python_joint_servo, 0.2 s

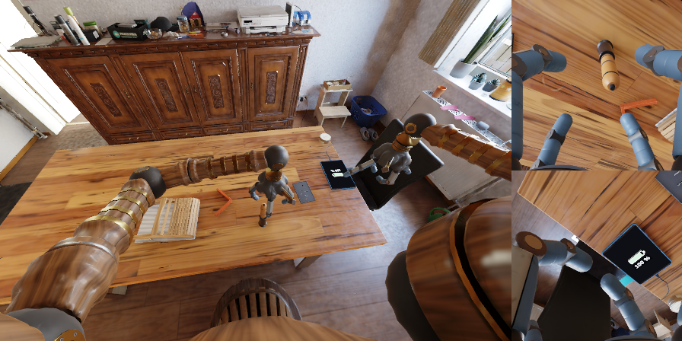R joints 91 85 -101 104 82 -81 19, 518 -631 318, 0 0 -100, 100 -9 0, 22, tips 0 -21 163, 146 0 158, 0 21 163, -144 0 160. L joints 12 61 -90 107 62 -99 76, 492 -136 268, 1 0 -100, -96 29 0, 117, tips 0 72 179, 61 0 179, 0 -64 179, -62 0 179. Torso joints 509. Base. Camera 111 -16 987, 61 -9 -79, -14 -99 0
right.servo_j([1.594, 1.477, -1.765, 1.819, 1.429, -1.407, 0.333])
right.gripper.move(0.022)
right.move_thumb(0.000, -0.021, 0.163)
right.move_index(0.146, 0.000, 0.158)
right.move_middle(0.000, 0.021, 0.163)
right.move_ring(-0.144, 0.000, 0.160)
left.servo_j([0.204, 1.065, -1.564, 1.871, 1.076, -1.720, 1.327])
left.gripper.move(0.117)
left.move_thumb(0.000, 0.072, 0.179)
left.move_index(0.061, 0.000, 0.179)
left.move_middle(0.000, -0.064, 0.179)
left.move_ring(-0.062, 0.000, 0.179)
torso.move(0.509)
base.move(0.000, 0.000, 0.000)

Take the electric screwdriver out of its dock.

right.servo_j([1.594, 1.476, -1.766, 1.819, 1.428, -1.406, 0.333])
right.move_thumb(0.000, -0.020, 0.163)
right.move_ring(-0.147, 0.000, 0.156)
left.servo_j([0.227, 1.115, -1.619, 1.885, 1.122, -1.666, 0.991])
left.gripper.move(0.096)
left.move_thumb(0.000, 0.061, 0.179)
left.move_index(0.049, 0.000, 0.179)
left.move_middle(0.000, -0.051, 0.179)
left.move_ring(-0.049, 0.000, 0.179)
